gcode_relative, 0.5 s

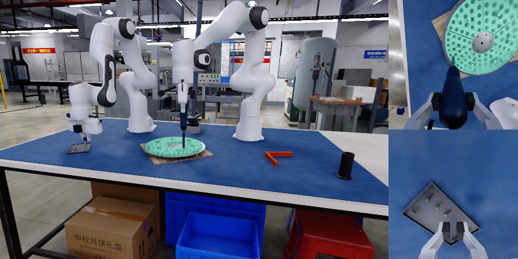R 463 -456 51, -5 1 -100, 16 99 0, 10. L 483 66 232, 0 1 -100, -97 -25 0, 36. Camera 1406 326 380, -95 -21 -24, -22 97 1

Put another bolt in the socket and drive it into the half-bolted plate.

T1 G91 G1 X-0.9 Y-3.3 Z-6.3 A-0.6 B-2.6 C12.0 S9.7
T2 G91 G1 X0.0 Y0.1 Z0.0 A0.0 B0.0 C0.0 S26.6
